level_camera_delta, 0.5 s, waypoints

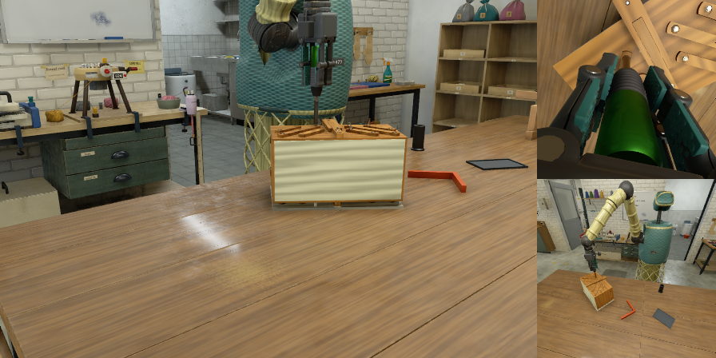R 116 92 1157, 2 100 3, 68 1 -73, 29. Base. Camera 387, 0 29 96, 100 1 0

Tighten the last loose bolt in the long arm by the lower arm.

R500505501500500499472 B500500500
